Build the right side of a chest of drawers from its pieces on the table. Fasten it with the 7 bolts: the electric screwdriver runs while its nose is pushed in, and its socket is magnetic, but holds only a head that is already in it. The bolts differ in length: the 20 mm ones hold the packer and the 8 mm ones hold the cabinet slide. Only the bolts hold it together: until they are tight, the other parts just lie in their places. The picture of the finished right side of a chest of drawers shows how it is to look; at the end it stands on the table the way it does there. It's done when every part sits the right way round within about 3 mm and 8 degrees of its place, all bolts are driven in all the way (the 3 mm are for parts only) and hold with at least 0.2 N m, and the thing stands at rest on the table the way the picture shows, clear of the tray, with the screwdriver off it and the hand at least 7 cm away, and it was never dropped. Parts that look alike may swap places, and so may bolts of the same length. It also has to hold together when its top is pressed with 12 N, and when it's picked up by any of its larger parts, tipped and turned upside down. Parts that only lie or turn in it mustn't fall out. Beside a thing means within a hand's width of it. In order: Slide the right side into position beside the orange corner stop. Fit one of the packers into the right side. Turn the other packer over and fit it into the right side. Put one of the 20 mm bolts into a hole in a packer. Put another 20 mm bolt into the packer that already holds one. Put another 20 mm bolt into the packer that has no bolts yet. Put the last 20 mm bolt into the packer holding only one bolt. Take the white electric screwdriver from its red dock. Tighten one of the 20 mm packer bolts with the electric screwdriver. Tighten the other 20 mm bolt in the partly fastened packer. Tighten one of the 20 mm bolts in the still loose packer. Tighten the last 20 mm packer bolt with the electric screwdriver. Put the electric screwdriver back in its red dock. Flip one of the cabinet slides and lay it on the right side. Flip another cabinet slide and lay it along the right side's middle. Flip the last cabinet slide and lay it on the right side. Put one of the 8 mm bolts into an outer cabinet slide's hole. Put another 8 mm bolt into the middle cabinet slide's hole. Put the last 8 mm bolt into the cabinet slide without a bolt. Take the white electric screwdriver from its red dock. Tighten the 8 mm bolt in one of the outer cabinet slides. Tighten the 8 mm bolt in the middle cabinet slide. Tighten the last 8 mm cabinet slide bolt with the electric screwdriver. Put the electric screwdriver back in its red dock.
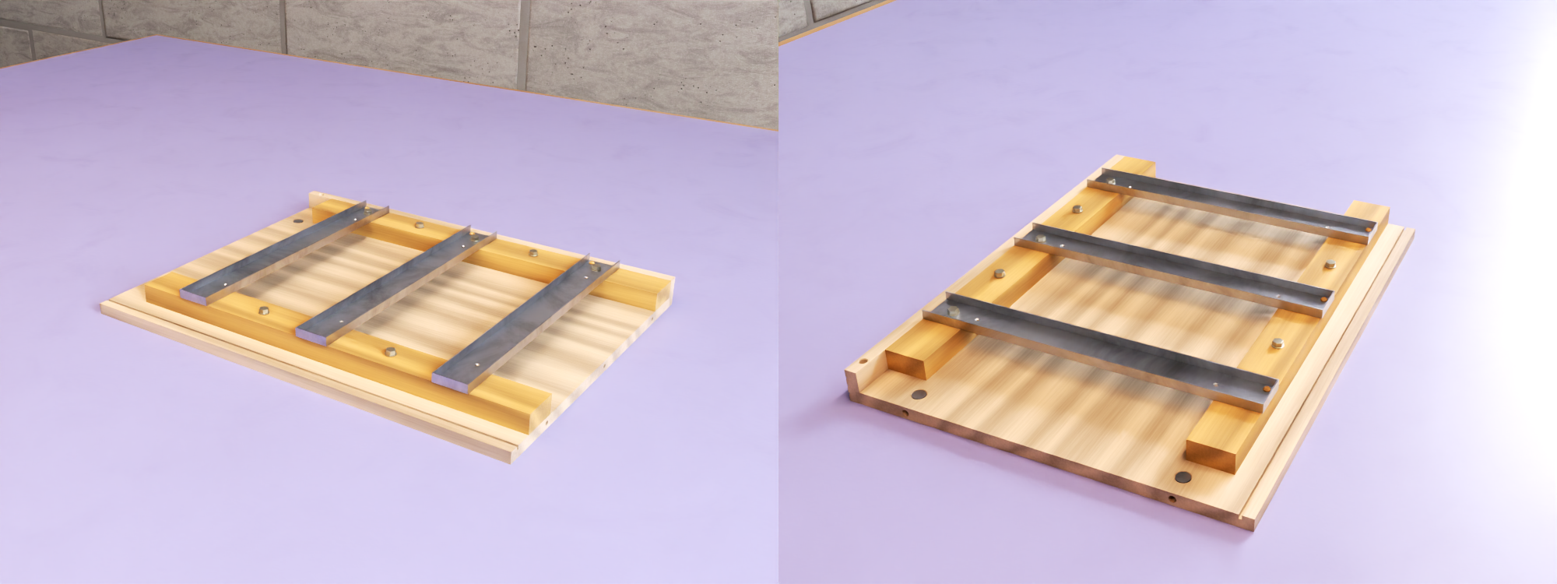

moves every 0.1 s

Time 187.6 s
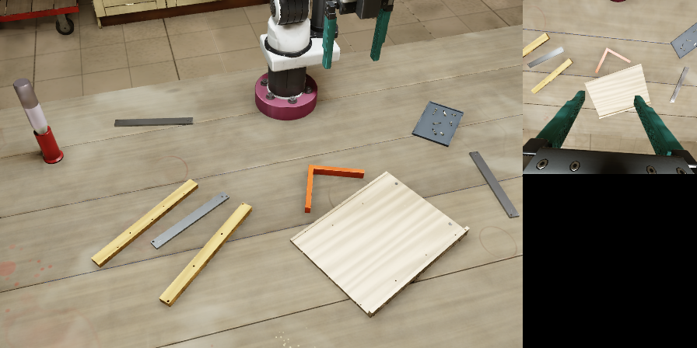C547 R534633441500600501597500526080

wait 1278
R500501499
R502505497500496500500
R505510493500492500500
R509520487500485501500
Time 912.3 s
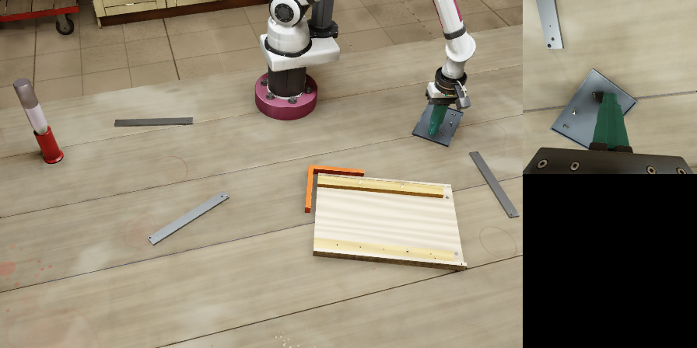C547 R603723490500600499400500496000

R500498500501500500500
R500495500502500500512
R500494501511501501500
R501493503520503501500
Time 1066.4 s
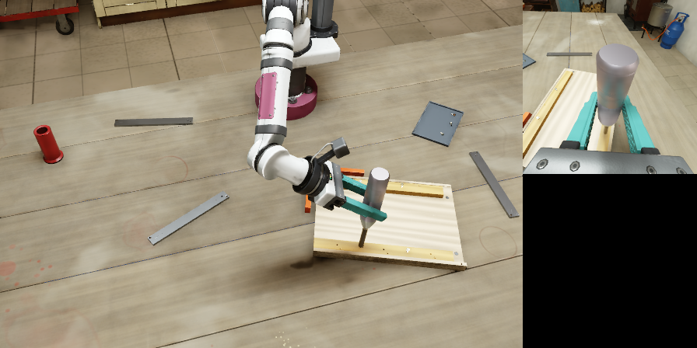C547 R551687400585552500500500400036

hold
R500502500
hold
hold
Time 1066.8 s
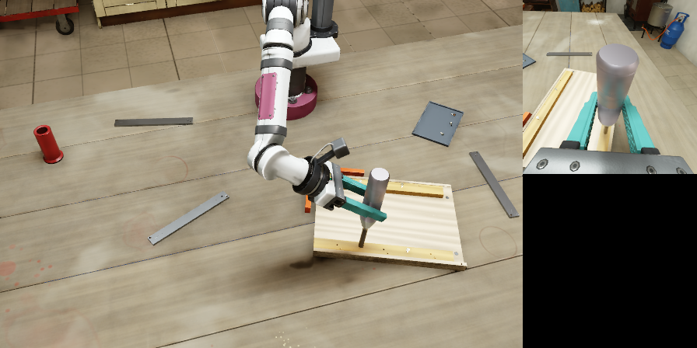C547 R551687400585552500500500400036

hold
R500502500
hold
hold
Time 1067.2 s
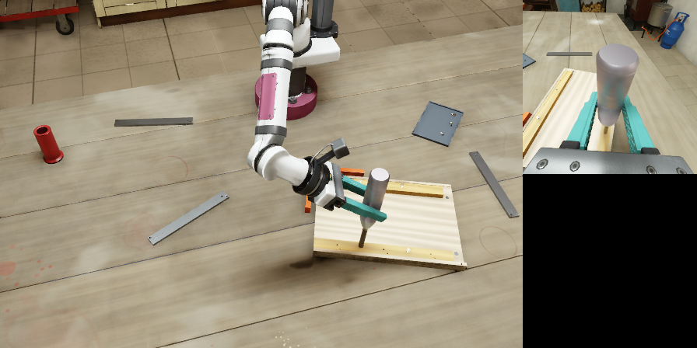C547 R551688400585552500500500400036

hold
hold
hold
hold
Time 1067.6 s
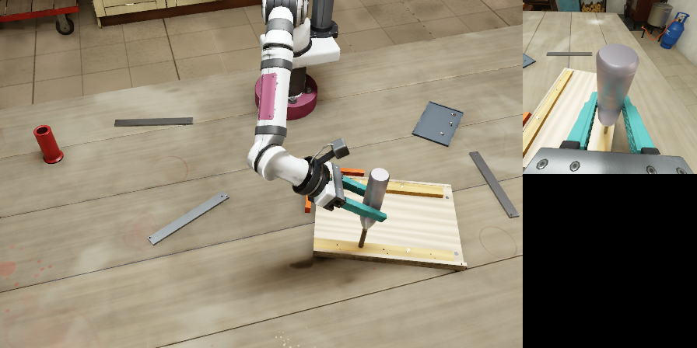C547 R551688400585552500500500400036

R500502500
hold
hold
R500502500
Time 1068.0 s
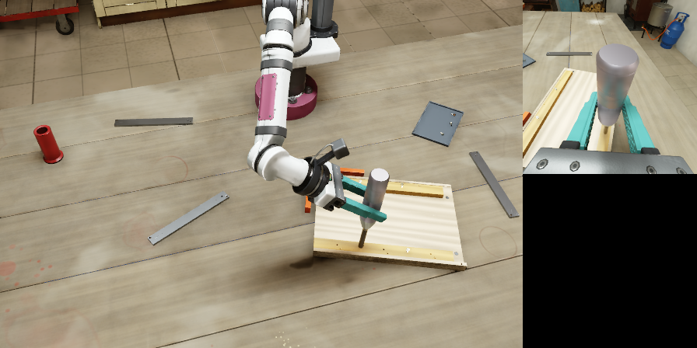C547 R551688400585552500500500400036

hold
R500502500
hold
hold
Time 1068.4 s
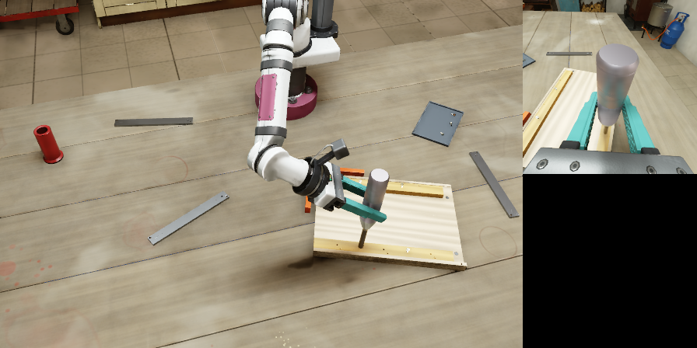C547 R551688400585552500500500400036

hold
hold
hold
hold
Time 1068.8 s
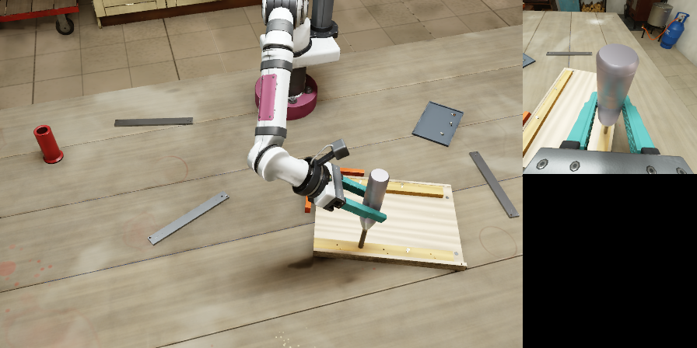C547 R551688400585552500500500400036

hold
R500502500
hold
R500502500
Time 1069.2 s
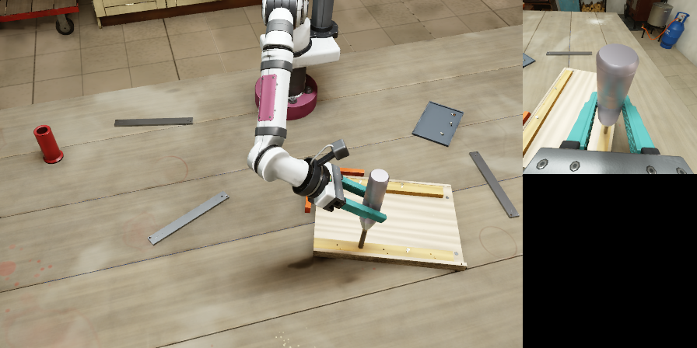C547 R551688400585552500500500400036

hold
R500502500
hold
hold
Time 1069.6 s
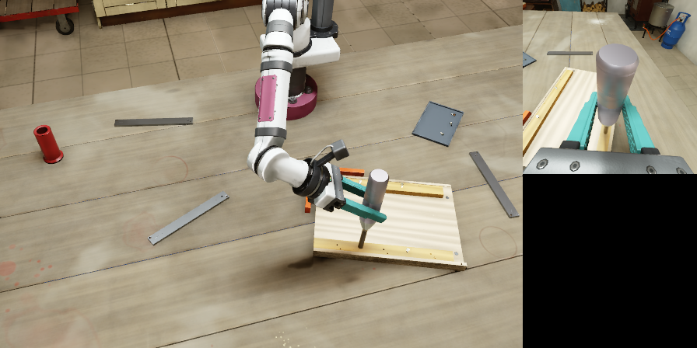C547 R551688400585552501500500400036

hold
hold
hold
hold
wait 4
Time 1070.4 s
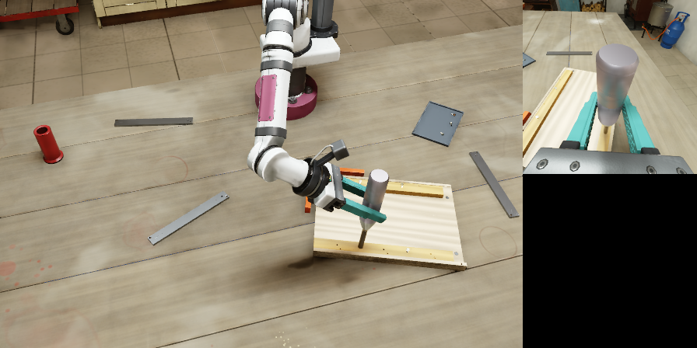C547 R551688400585552500500501400036

hold
hold
hold
hold
hold
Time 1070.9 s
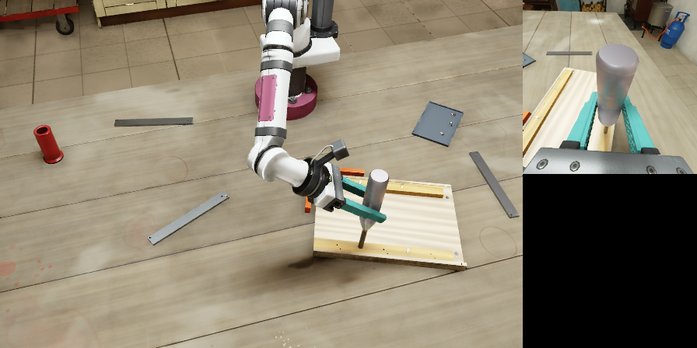C547 R551688400585552500500501400036

hold
hold
hold
hold
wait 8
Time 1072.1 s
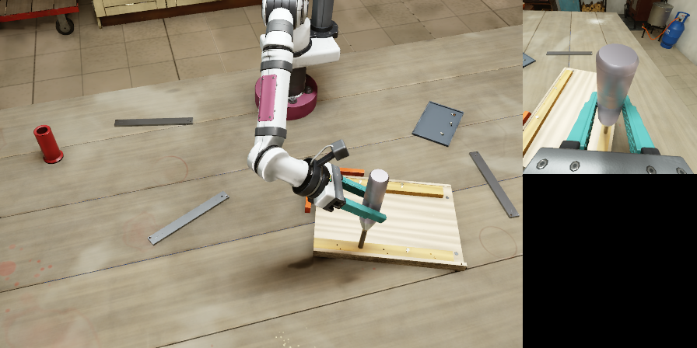C547 R551688400585552500500501400036

R500501500
R500499500
R500498500
hold
